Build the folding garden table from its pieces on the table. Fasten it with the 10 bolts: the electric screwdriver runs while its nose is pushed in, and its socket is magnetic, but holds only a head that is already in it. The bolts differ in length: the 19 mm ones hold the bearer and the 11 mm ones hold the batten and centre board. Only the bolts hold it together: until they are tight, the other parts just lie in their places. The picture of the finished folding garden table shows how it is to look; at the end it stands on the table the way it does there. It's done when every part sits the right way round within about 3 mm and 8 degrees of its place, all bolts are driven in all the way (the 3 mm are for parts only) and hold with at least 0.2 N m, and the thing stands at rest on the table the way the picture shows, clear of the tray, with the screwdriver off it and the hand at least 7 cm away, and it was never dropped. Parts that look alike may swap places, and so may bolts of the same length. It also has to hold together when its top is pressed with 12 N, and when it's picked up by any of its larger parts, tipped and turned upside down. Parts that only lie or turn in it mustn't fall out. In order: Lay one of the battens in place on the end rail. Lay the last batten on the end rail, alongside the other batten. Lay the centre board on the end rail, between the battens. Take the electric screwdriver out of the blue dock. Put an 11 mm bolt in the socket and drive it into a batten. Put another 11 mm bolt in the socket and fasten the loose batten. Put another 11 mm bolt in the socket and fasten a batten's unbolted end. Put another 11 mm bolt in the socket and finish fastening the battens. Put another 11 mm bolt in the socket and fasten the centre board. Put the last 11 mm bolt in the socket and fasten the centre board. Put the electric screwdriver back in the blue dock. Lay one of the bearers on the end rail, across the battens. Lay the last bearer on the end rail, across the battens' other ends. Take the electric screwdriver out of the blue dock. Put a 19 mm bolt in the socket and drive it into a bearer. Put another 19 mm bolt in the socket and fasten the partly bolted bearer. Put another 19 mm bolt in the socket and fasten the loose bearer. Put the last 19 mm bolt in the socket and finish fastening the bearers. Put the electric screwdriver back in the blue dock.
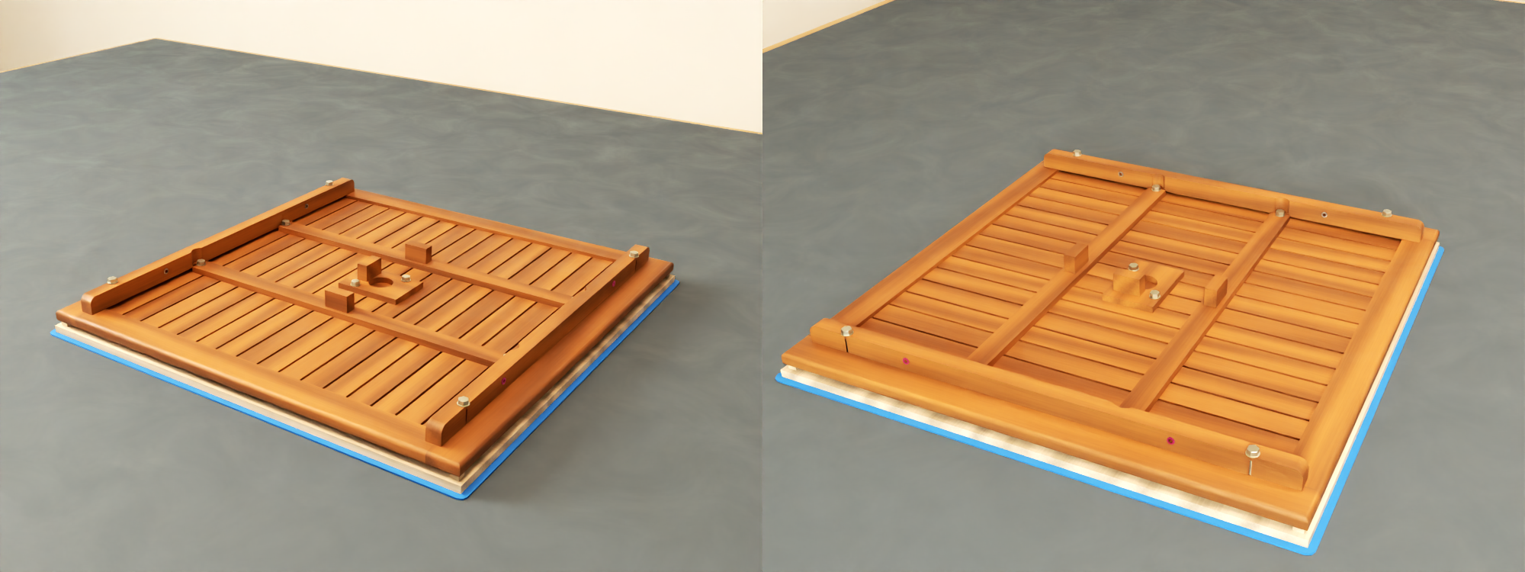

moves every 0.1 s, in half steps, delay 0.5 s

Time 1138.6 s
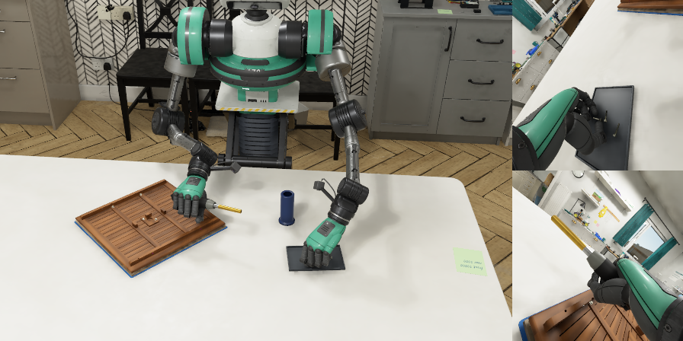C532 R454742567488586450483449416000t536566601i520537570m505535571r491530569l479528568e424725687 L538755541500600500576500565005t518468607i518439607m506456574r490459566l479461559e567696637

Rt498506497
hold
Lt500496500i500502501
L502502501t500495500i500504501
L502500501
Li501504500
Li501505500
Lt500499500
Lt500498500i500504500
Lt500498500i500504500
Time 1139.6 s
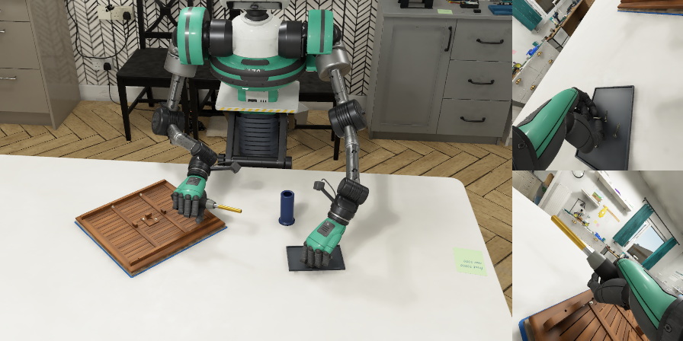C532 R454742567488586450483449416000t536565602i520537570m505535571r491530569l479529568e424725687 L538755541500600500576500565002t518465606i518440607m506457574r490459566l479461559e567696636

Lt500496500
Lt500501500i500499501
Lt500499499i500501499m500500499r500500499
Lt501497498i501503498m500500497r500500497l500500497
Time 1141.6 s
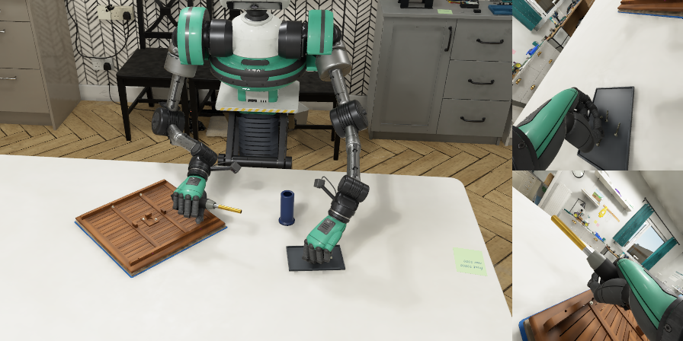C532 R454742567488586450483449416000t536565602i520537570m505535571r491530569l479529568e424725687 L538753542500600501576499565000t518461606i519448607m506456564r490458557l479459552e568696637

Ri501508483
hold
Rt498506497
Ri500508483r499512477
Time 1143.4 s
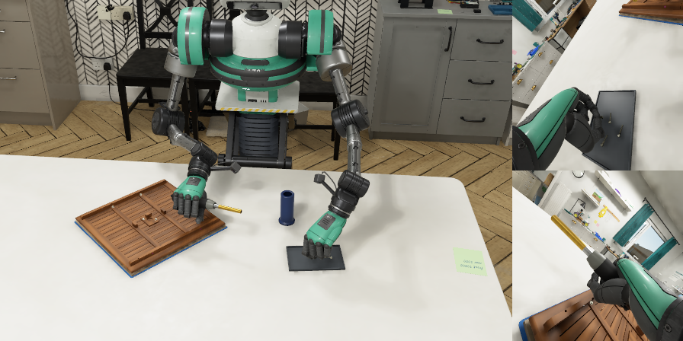C532 R454742567488586450483449416000t536565602i520537570m506535571r491530569l479528568e424725687 L538750542500600501576499565000t518461606i519448608m506455563r490457557l479459552e569696637

hold
Ri499508483
Rt498507495
hold
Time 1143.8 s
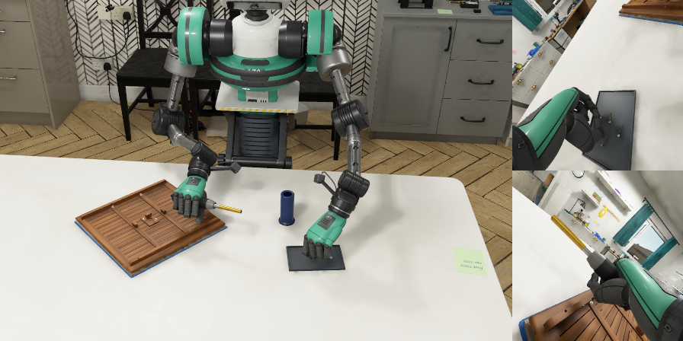C532 R454742567488586450483449416000t536565602i520537570m506535571r491530569l479528568e424725687 L538750542500600501576499565000t518461606i519448608m506455563r490457557l479459552e569696637

R503492502502502501500 L500496500
R512484500504506500500 L496490502502500501500
R523472501510512499500 L494482506503500502500
R537456502516518501500e535492449 L491472511505500503500
R549444505522524502500e535478427 L487462516506498506500
R559440512526528505500e538466412 L481450521507498507500
R566448524523530508500i500508483l497511476e544460414 L475444527509498508500
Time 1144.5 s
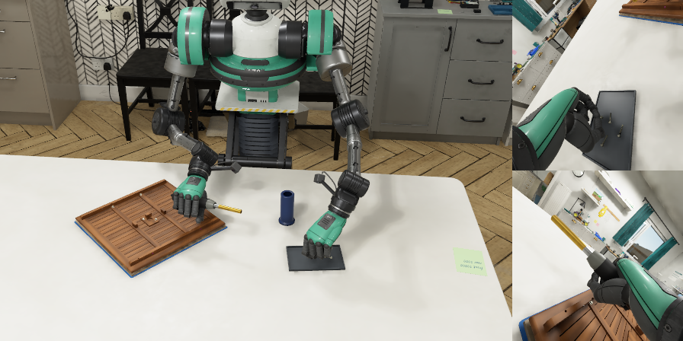C532 R454742567487586451483449416000t536565602i520537570m506535571r491530569l479529568e424725687 L538749542500600501576499565000t518461606i519448608m506455563r490457557l479459552e569696637

R570462538520530513500e556468432 L470444531512498510500
R573480549512528518500 L469446533511498512500
R573502557501522520500t497506497 L472452532510498511500
R565520554488516518500 L478462531511498509500
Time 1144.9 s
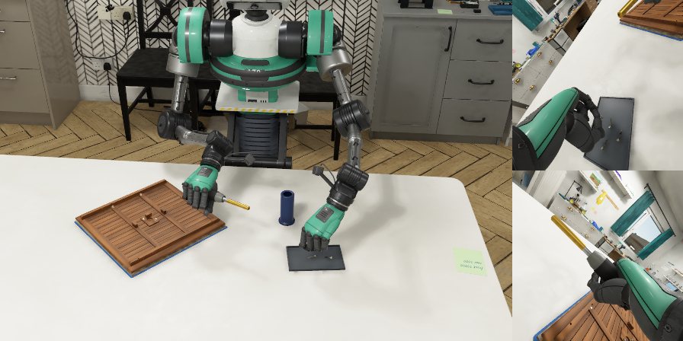C532 R462733568481591463471459414000t536566602i520537570m506535571r491530569l479529568e430723678 L536743544497600504575499566000t518461606i519448608m506455563r490457557l479459552e571697638

R550532544477508516500 L482472524509498508500
R538534529472502513500m499509483l498512476 L485480516506500506500
R531530515471496508500 L489486510505500503500
R528522501475496505500 L494490506503500502500
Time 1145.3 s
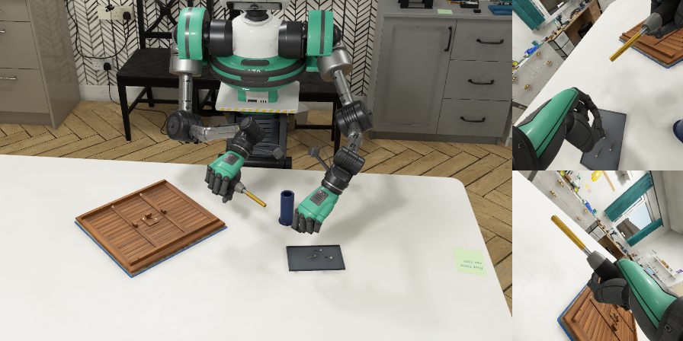C532 R475728576466591478458464416000t536565602i520537570m505535571r491530569l479528568e441717665 L530732550490599511575500567000t518461606i519448608m506455563r490457557l479459552e573698639

R529514488484498502500e512492489 L498494503
R530506479493498500500e516480475
R523500479t498506496
R513498487e508486481
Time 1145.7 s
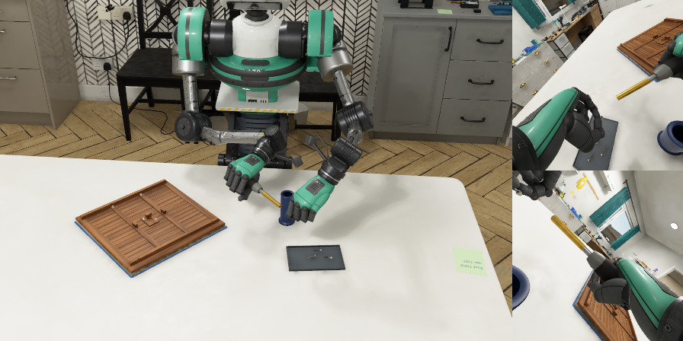C532 R484733584455583466459447426000t536565602i520537570m505535571r491530569l479528568e447720668 L526727555486598515574500567000t518461606i519448608m506455563r490457557l479459552e573699640

R506496494
hold
hold
hold
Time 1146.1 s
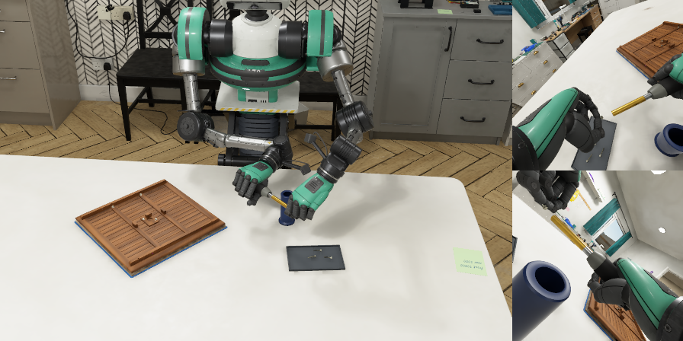C532 R490736581454578456462439431000t536565602i520537570m505535571r491530569l479528568e450719667 L526726555485597516574500567000t518461606i519448608m506455563r490457557l479459552e573699640

R501498503t498506496m500509482
hold
hold
hold
Li501504497
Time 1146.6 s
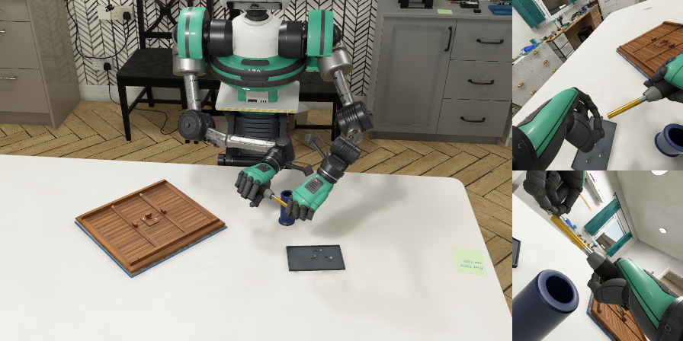C532 R491736579455578456462439431000t536565602i520537570m505535571r491530569l479528568e451717665 L525726555485597516574500567000t518461606i519448608m506455563r490457557l479459552e573699640

hold
hold
Ri501508483 Lt500497499
hold
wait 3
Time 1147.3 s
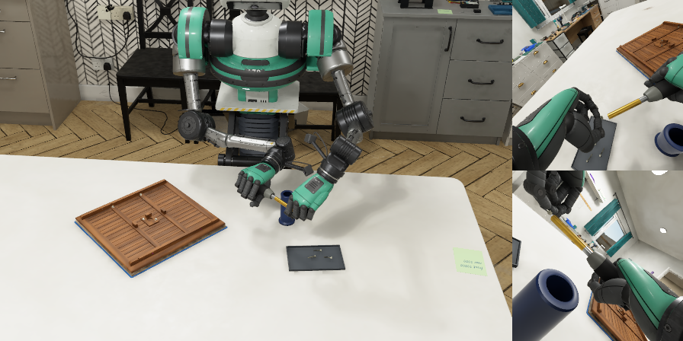C532 R491736579455578456462439431000t536565602i520537570m505535571r491530569l479528568e451717665 L525726555485597516574500567000t518461606i520448608m506455563r490457557l479459552e573699640

Ri500508483 Lt501497499
hold
hold
hold
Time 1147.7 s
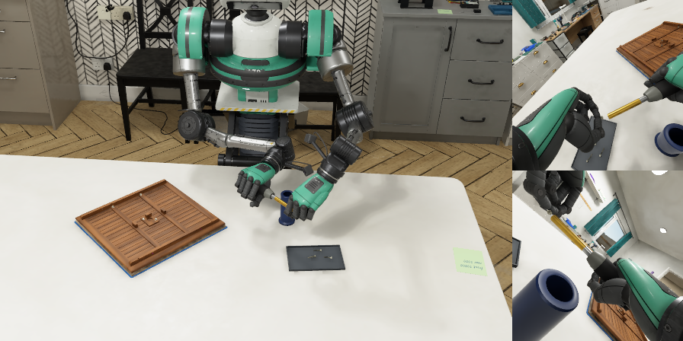C532 R491736579455578456462439431000t536565602i520537570m505535571r491530569l479528568e451717665 L525726555485597516574500567000t518460606i520448608m506455563r490457557l479459552e573699640

hold
hold
Li500504498
Lt500496498
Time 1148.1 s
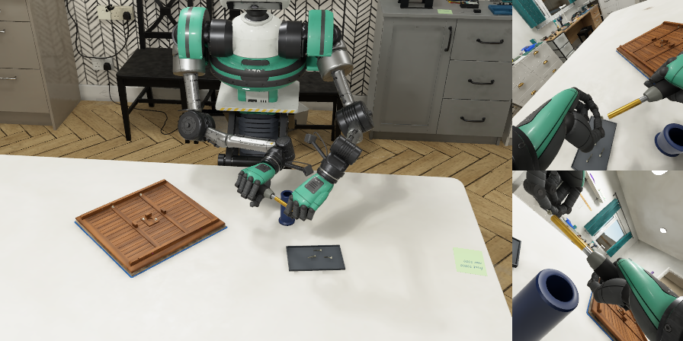C532 R491736579455578456462439431000t536565602i520537570m505535571r491530569l479528568e451717665 L525726555485597516574500567000t518460606i520448608m506455563r490457557l479459552e573699640

hold
Lt500496498i500503499
Rt498505497
hold
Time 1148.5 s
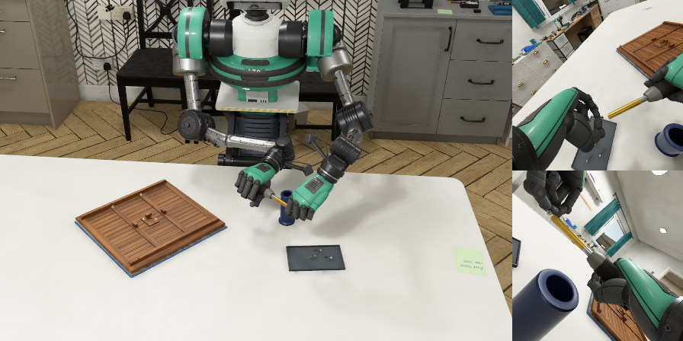C532 R491736579455578456462439431000t536565602i520537570m505535571r491530569l479528568e451717665 L525726555485597516574500567000t518460607i520449606m506455563r490457557l479459552e573699640

Rr499512477 Lt500496498
hold
hold
hold
